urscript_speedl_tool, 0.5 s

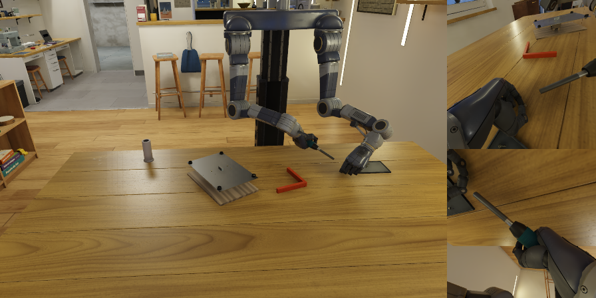R 417 591 1309, 79 2 61, -8 99 7, 0, tips 35 64 103, 20 38 68, 6 37 68, -9 33 64, -22 30 62. L 496 676 1131, -32 91 25, 64 1 77, 0, tips 18 -39 106, 19 -52 107, 7 -43 71, -10 -40 63, -21 -39 57. Base. Camera 677, -1 44 90, 100 2 0

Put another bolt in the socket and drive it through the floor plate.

speedl(in_tool([0.000, 0.000, 0.000, 0.00, 0.00, 0.00]), a=5) # right
rq_move(255) # right
set_thumb([0.000, 0.000, 0.000]) # right
set_index([0.000, 0.000, 0.000]) # right
set_middle([0.000, 0.000, 0.000]) # right
set_ring([0.000, 0.000, 0.000]) # right
set_little([0.000, 0.000, 0.000]) # right
speedl(in_tool([0.004, 0.000, -0.006, 0.00, 0.00, 0.00]), a=5) # left
rq_move(255) # left
set_thumb([0.000, 0.000, 0.000]) # left
set_index([0.000, 0.000, 0.000]) # left
set_middle([0.001, 0.000, -0.008]) # left
set_ring([0.000, -0.002, -0.007]) # left
set_little([0.001, -0.001, -0.006]) # left
set_base([0.000, 0.000, 0.000])
